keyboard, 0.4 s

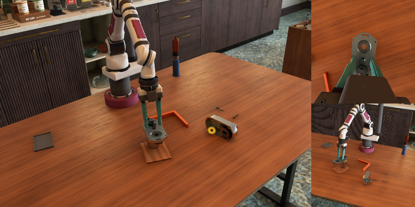R -43 606 942, 4 99 -13, -97 0 -25, 38. Camera 737, -3 49 87, 100 5 0

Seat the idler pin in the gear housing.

> x36
